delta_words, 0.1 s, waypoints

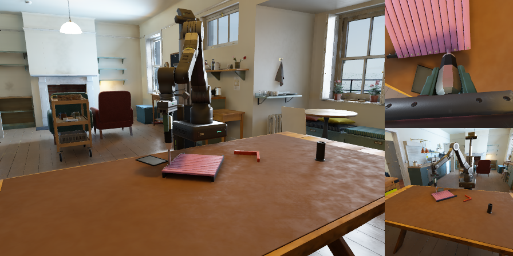R -108 214 1137, 0 100 -1, -29 -1 -96, 33. Base. Camera 415, 0 19 98, 100 1 0

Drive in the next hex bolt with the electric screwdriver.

R down 4 away 1 tipaway 1 close 32 B500500500
